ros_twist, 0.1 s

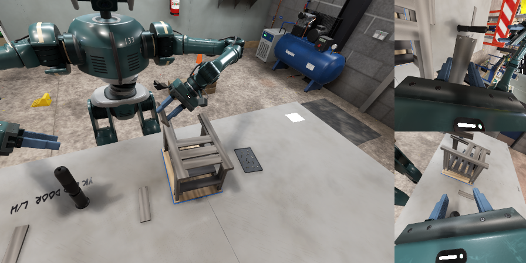R 449 -217 323, -1 84 -54, 87 27 41, 58. L 403 109 311, 1 -76 -65, -20 -64 74, 37. Base. Camera 913 -41 735, -63 36 -69, 41 91 10

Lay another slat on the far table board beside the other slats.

right_twist: {linear: {x: 0.069, y: -0.184, z: -0.115}, angular: {x: -0.76, y: -0.54, z: 0.40}}
right_gripper: {position: 0.058}
left_twist: {linear: {x: 0.020, y: 0.089, z: -0.056}, angular: {x: 0.80, y: 1.01, z: 1.11}}
left_gripper: {position: 0.031}
cmd_vel: {linear: {x: 0.000, y: 0.000}, angular: {z: 0.00}}
